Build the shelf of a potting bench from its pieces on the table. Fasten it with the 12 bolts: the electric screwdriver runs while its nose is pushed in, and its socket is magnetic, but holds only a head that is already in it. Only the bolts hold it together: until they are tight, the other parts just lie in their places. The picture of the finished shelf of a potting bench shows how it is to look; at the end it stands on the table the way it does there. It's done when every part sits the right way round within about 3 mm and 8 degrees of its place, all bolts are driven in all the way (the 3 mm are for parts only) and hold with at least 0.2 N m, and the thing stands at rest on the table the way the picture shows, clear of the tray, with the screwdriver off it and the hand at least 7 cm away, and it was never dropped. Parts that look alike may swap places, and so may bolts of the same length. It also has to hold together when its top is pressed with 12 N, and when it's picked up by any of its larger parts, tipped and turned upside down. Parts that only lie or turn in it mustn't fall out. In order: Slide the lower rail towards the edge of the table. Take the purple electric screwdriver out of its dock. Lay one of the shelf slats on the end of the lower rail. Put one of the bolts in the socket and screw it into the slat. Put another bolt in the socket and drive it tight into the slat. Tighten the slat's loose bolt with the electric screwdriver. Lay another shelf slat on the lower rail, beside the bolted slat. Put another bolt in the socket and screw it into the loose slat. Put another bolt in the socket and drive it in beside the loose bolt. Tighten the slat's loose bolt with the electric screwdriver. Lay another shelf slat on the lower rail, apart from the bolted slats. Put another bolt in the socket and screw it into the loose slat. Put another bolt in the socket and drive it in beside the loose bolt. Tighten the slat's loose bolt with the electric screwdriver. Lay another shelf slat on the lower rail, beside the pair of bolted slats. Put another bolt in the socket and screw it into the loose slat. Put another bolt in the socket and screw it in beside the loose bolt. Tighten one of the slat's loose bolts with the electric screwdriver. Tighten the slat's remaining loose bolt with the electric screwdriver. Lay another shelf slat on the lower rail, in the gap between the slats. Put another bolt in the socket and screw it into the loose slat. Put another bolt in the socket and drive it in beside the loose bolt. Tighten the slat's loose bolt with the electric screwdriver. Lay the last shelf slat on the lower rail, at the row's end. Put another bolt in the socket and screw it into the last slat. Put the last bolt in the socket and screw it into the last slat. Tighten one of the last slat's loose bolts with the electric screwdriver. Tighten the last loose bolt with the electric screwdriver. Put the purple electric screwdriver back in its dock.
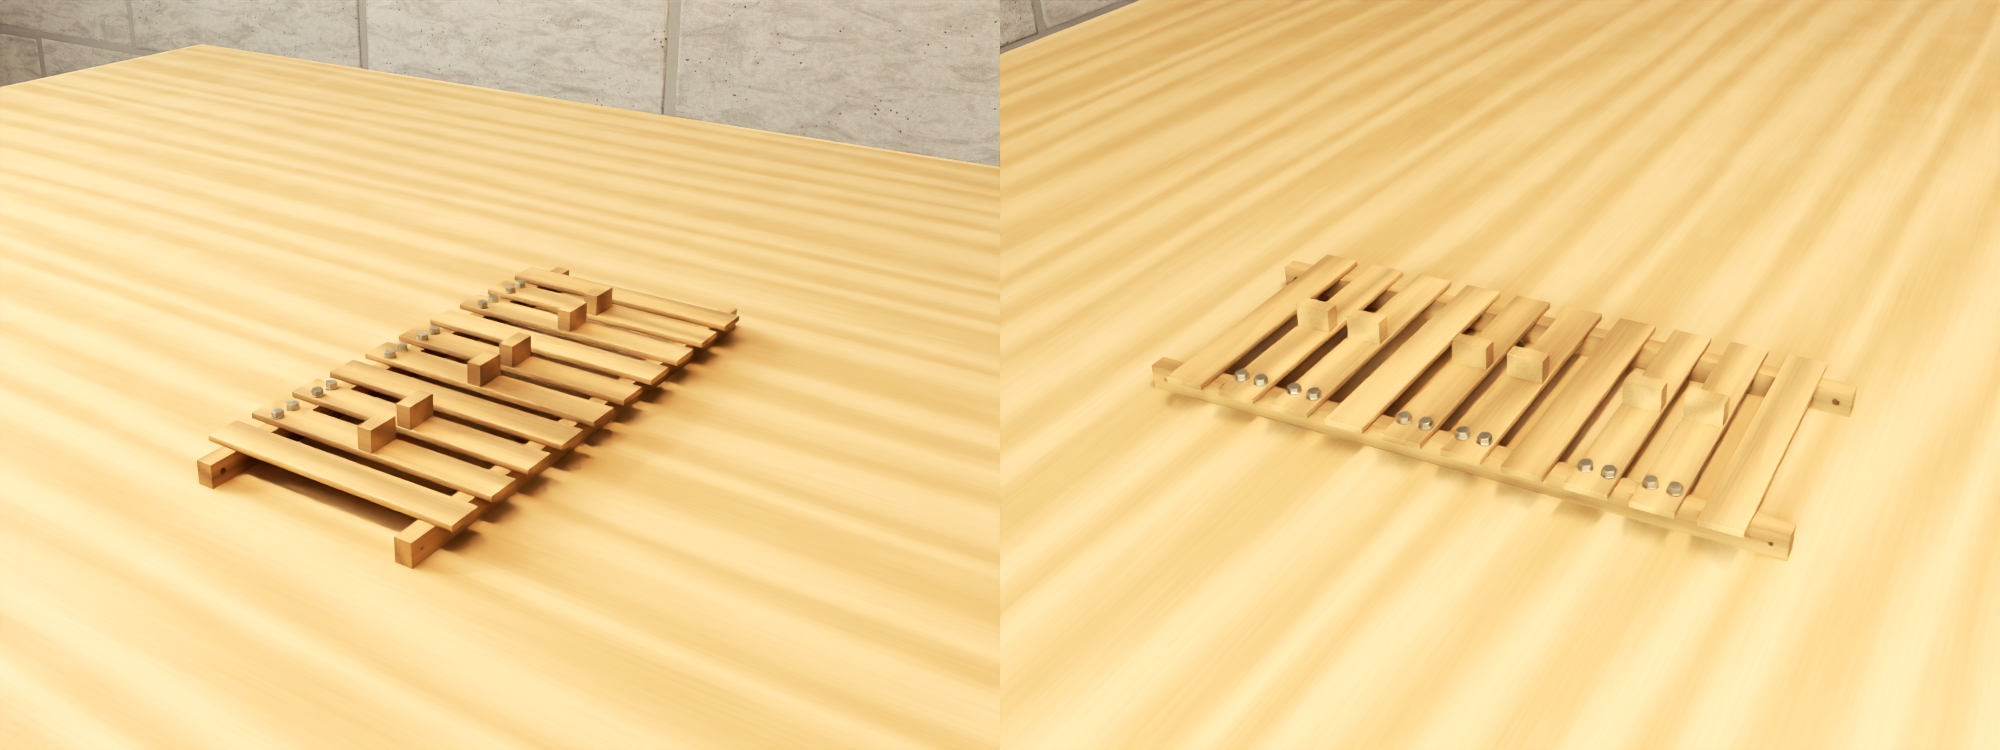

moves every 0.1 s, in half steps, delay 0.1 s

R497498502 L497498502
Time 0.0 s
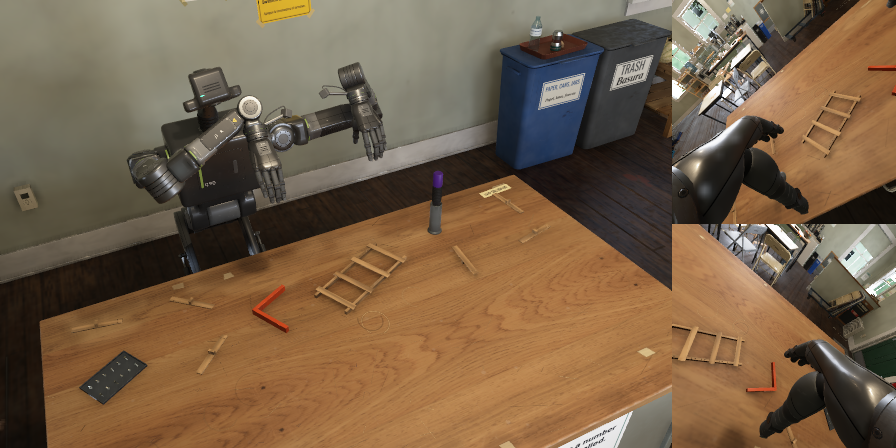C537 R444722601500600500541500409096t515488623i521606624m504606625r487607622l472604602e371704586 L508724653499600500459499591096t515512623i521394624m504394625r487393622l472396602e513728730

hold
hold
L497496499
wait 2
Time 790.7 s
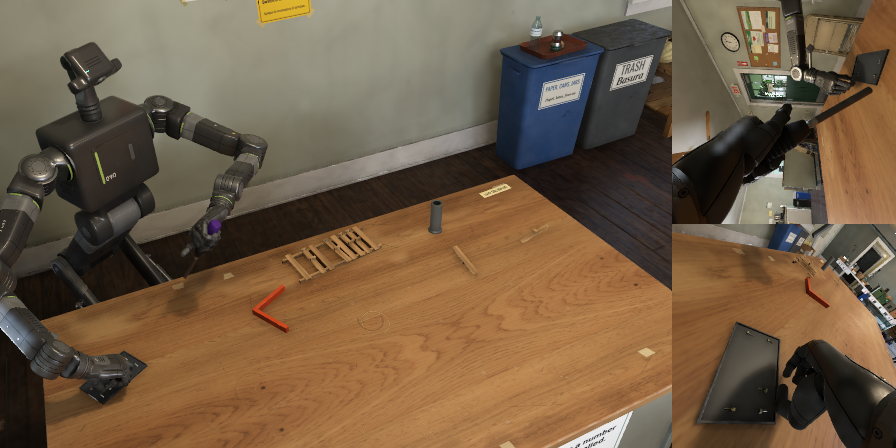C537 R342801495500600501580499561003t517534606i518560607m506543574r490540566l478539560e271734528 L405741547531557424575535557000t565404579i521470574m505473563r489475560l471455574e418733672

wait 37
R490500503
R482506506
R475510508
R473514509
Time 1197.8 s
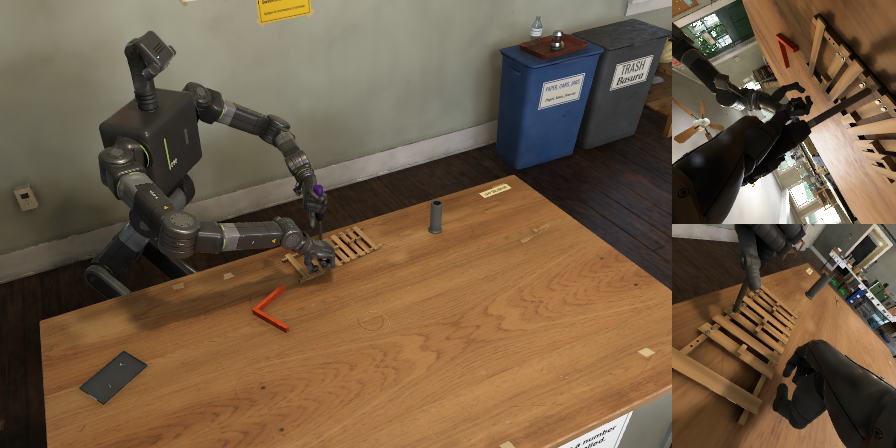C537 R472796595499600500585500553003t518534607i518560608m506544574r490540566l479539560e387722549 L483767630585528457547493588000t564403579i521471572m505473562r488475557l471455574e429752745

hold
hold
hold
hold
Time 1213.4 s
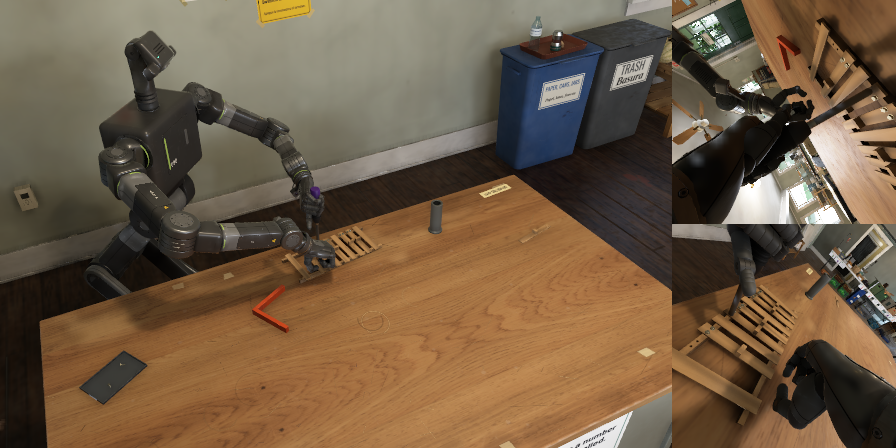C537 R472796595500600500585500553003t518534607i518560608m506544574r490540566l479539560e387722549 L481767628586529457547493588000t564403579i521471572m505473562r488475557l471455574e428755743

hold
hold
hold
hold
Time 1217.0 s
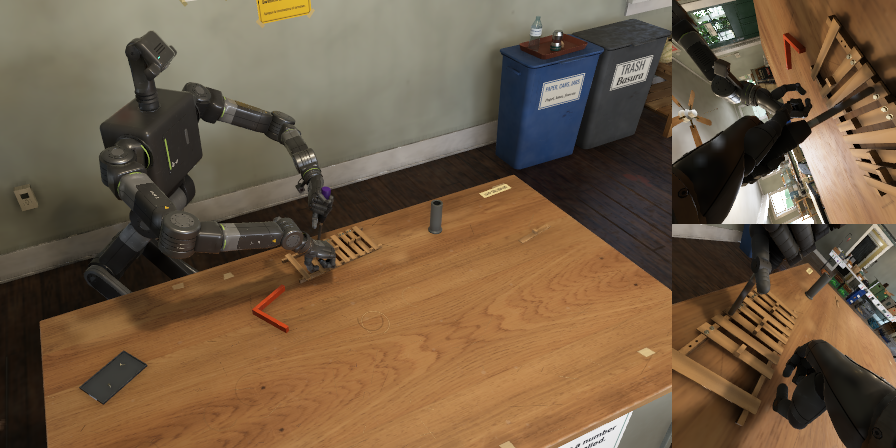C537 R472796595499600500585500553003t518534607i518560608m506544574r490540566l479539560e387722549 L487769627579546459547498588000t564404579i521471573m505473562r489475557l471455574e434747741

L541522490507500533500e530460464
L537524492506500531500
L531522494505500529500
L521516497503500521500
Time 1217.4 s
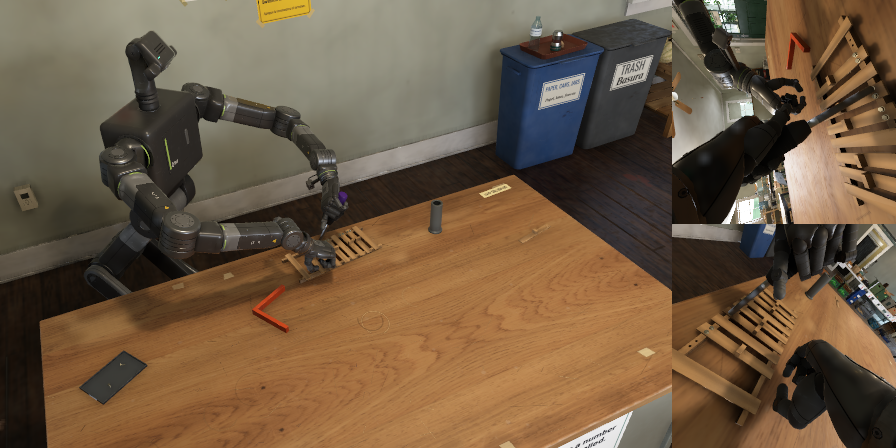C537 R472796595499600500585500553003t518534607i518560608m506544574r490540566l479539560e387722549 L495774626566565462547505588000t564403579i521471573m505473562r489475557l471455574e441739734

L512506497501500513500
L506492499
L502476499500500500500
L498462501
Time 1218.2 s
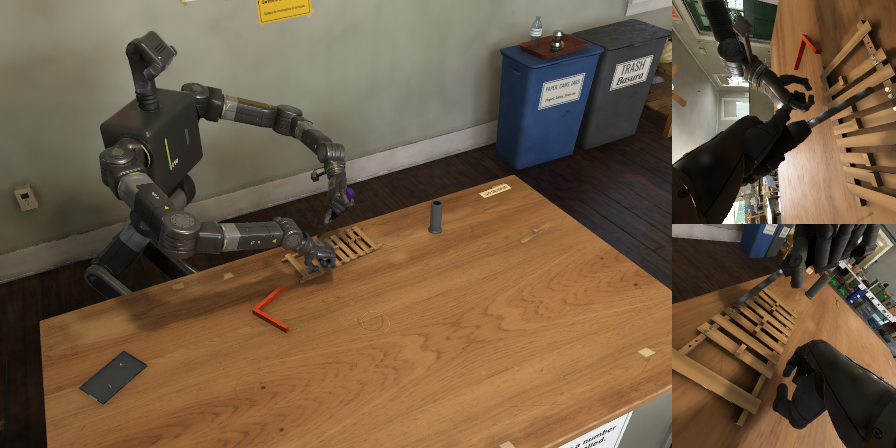C537 R472796595499600500585500553003t518534607i518560608m506544574r490540566l479539560e387722549 L497769625560571463546507588000t565404579i521471573m505473563r489475557l471455574e443735730

hold
L498496501
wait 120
R498492501
R498480501
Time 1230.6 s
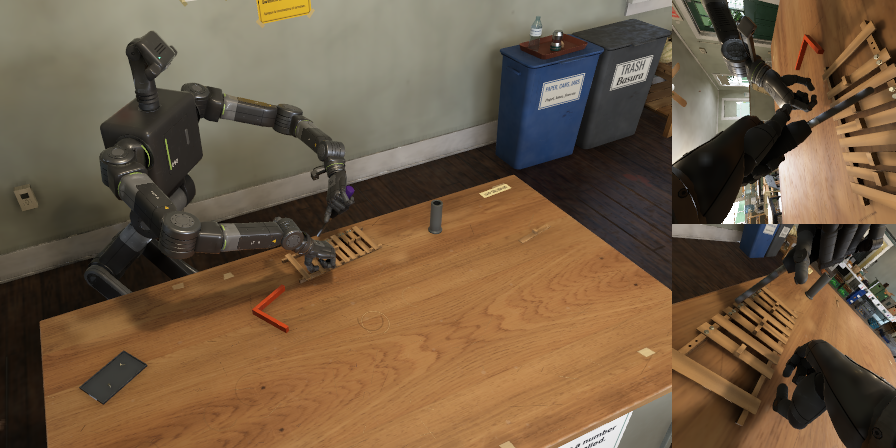C537 R472796595499600501585500553003t518534607i518560608m506544574r490540566l479539560e387722549 L497768625560571463546507588000t565404579i521471573m505473563r489475557l471455574e443734730

R497462502e499476494
R497442502
R497422502
R497410502
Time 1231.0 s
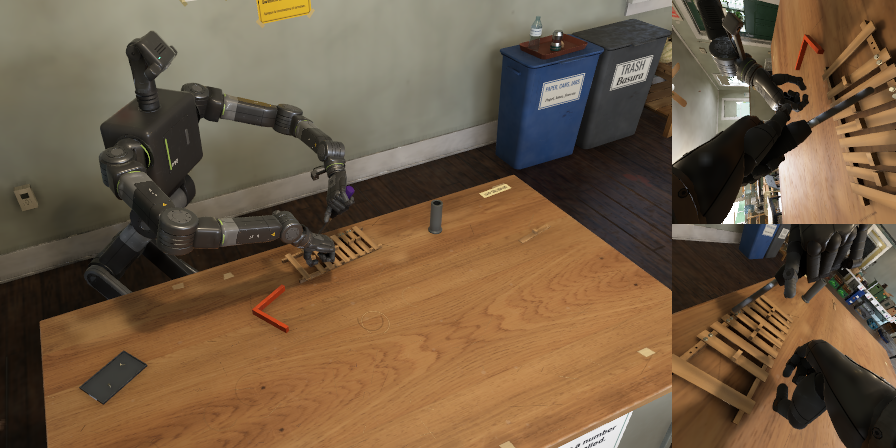C537 R472788595500600500585500553003t518534607i518560608m506544574r490540566l479539560e387718548 L497768625560571463546507588000t565404579i521471573m505473563r489475557l471455574e443734730

R497408502
R498414504e497458495
R498428504
R498446501
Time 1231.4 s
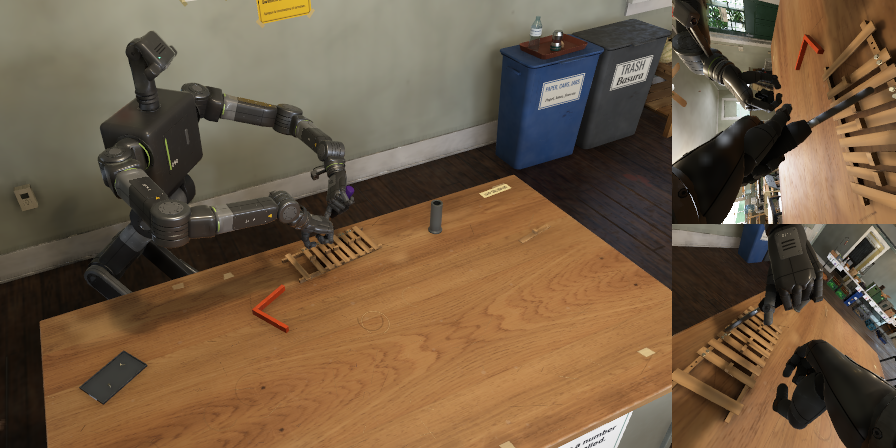C537 R472771596500600501585500553003t518534607i518560608m506544574r490540566l479539560e385710546 L497768625560571463546507588000t565404579i521471573m505473563r489475557l471455574e443734730

R497468499
R497484499
hold
hold
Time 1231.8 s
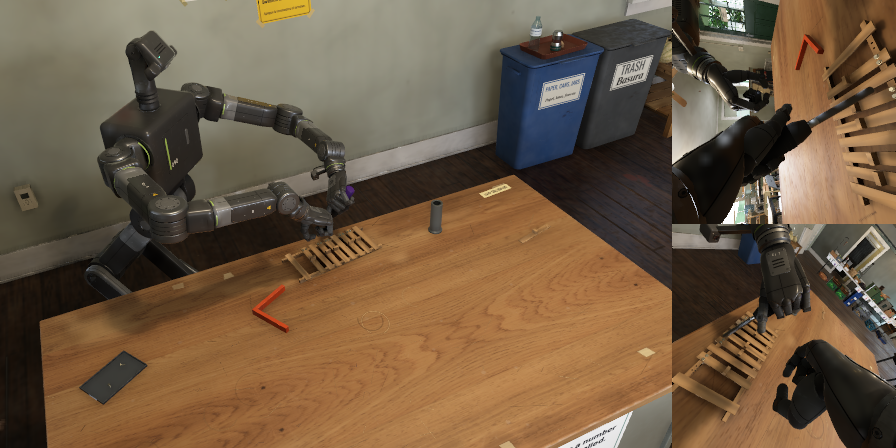C537 R472766595499600501585500553003t518534607i518560608m506544574r490540566l479539560e385706545 L497768625560571463546507588000t565404579i521471573m505473563r489475557l471455574e443734730

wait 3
B496504500
B489511500
B484516500
B486514500
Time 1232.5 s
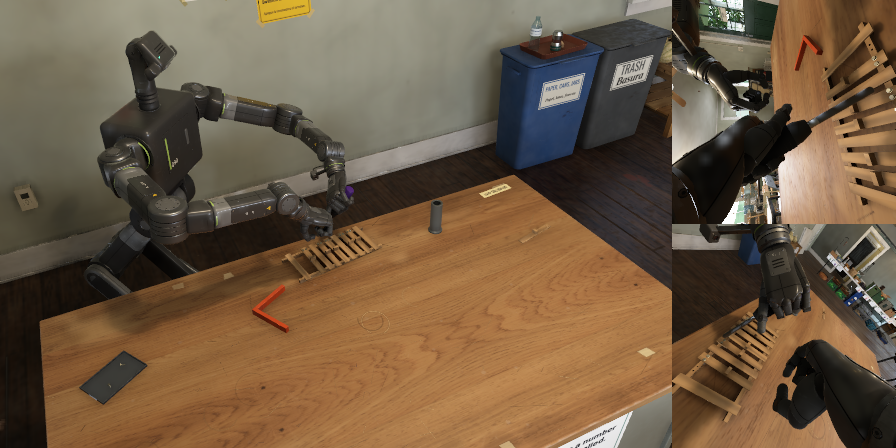C537 R471767597499600501585500553003t518534607i518560608m506544574r490540566l479539560e383706547 L496769626560571463547507588000t565404579i521471573m505473563r489475557l471455574e442734733

R497494506 B494507501
B503504501
B511505502
B517509502
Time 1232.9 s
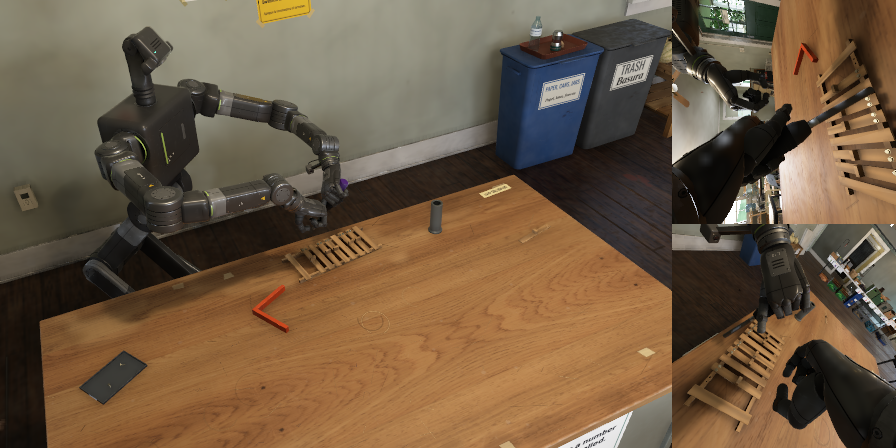C537 R468765604500600500584500554003t518534607i518560608m506544574r490540566l479539560e382706552 L494767634560570462546508588000t565404579i521471573m505473563r489475557l471455574e440734738

B522514503
B526518504
B530522505
B535525506
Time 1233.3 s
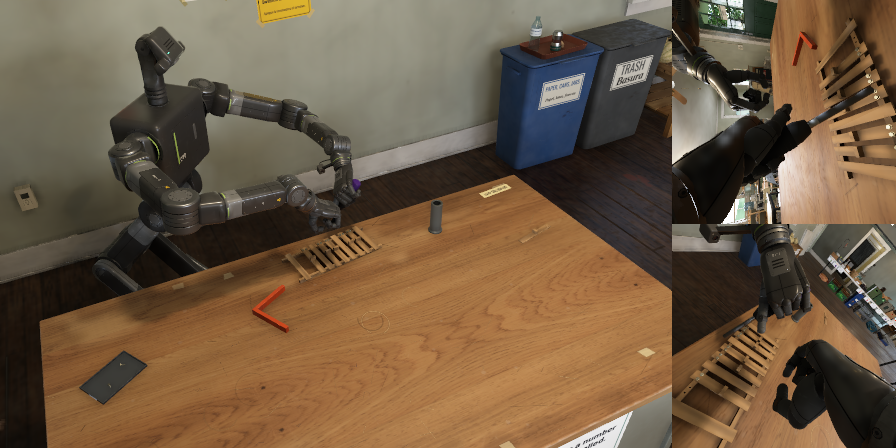C537 R479766606499600501584500554003t518534607i518560608m506544574r490540566l479539560e393707555 L504768636560571463546507589000t565404579i521471573m505473563r489475557l471455574e449734741

B539527507
B544530508
B548533508
B552536508
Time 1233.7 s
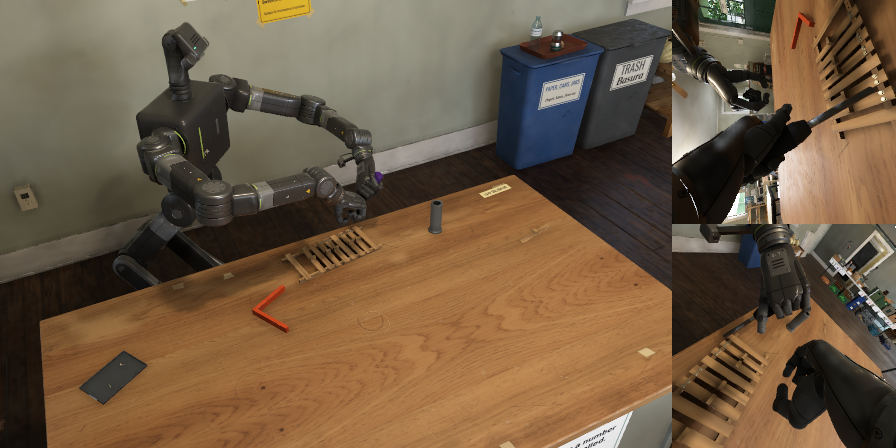C537 R499766615499600501583500556003t518534607i518560608m506544574r490540566l479539560e413707562 L523768645561571465544507590000t565404579i521471573m505473563r489475557l471455574e466734749

B554537509
B556539510
B558541510
B560542510
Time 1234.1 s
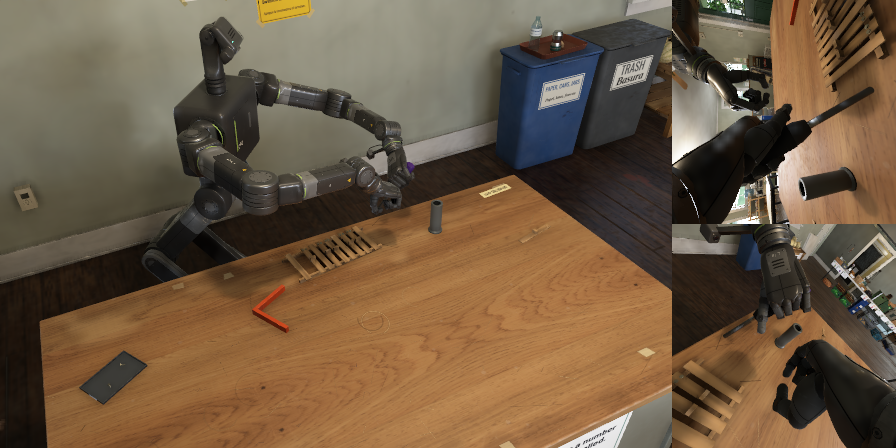C537 R526766628499600501582500558003t518534607i518560608m506544574r490540566l479539560e442706573 L550768659562571466541507591000t565404579i521471573m505473563r489475557l471455574e490734761

B562543510
B563544510
B563543510
B563543511
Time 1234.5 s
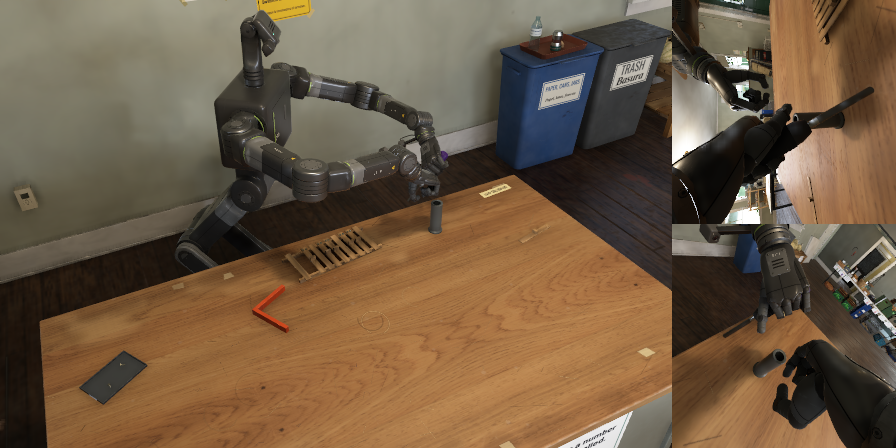C537 R557766643499600501580500560003t518534607i518560608m506544574r490540566l479539560e475706585 L580768674563571468539507592000t565404579i521471573m505473563r489475557l471455574e517734775

B562543511
B561543510
B558540509
B557539510
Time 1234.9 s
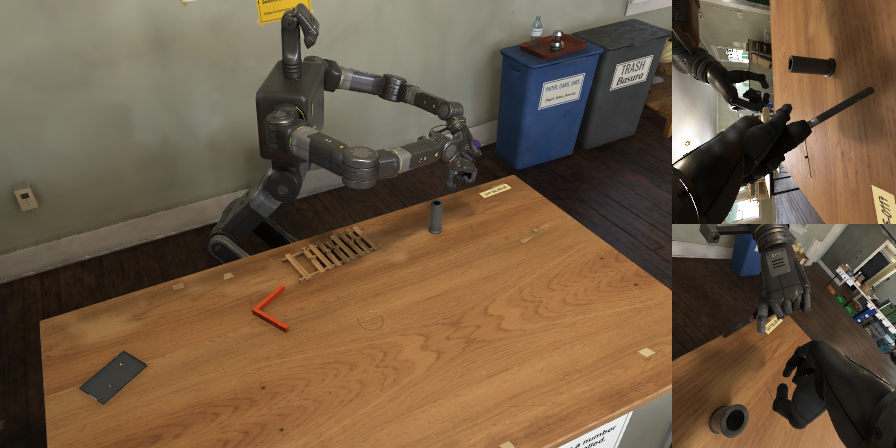C537 R588766659499600500578500563003t518534607i518560608m506544574r490540566l479539560e507706599 L610768691564571470536507593000t565404579i521471573m505473563r489475557l471455574e544734790

B554537509
B552536509
B547533508
B544531508
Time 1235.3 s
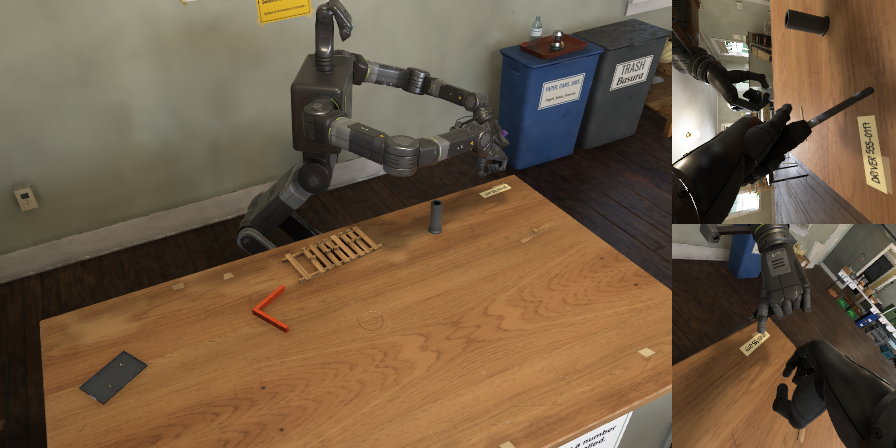C537 R615766674499600500576500565003t518534607i518560608m506544574r490540566l479539560e536706612 L636768707564571471534507594000t565404579i521471573m505473563r489475557l471455574e567734804

B539527506
B535524505
B531521505
B526517505
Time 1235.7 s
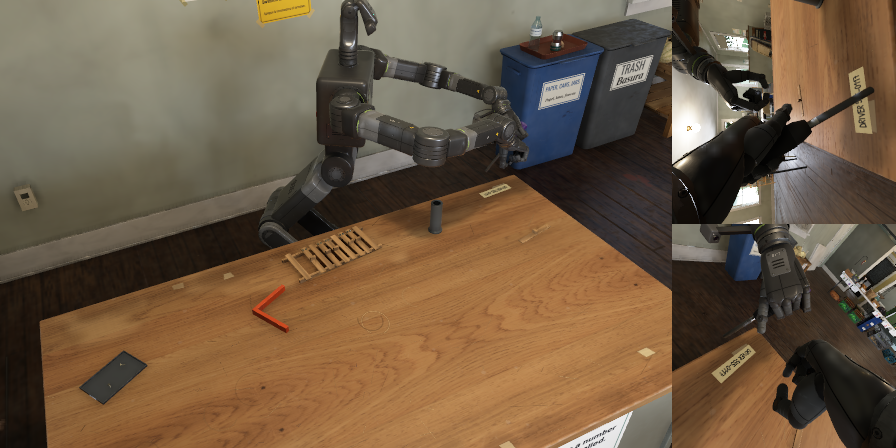C537 R635766686499600500575500566003t518534607i518560608m506544574r490540566l479539560e556706622 L655768719565571473532508595000t565404579i521471573m505473563r489475557l471455574e585734815

B521514504
B515511502
B509507501
hold
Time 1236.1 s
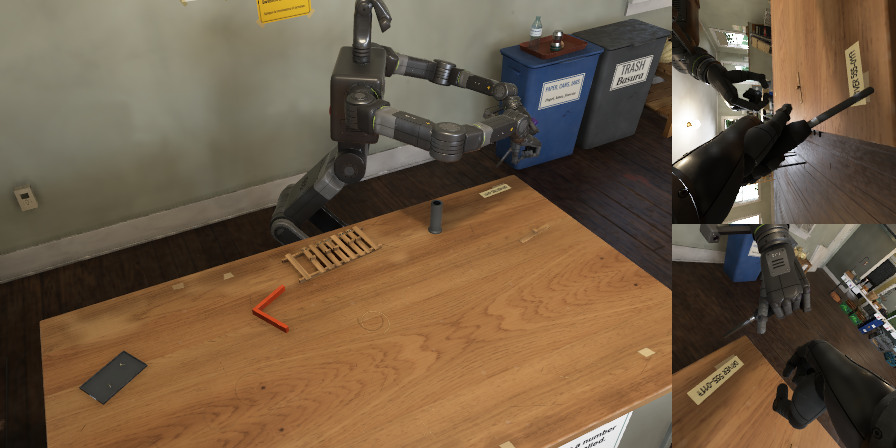C537 R645766693499600500574501567003t518534607i518560608m506544574r490540566l479539560e568706627 L665768726565571473531508595000t565404579i521471573m505473563r489475557l471455574e593734821

hold
hold
hold
hold
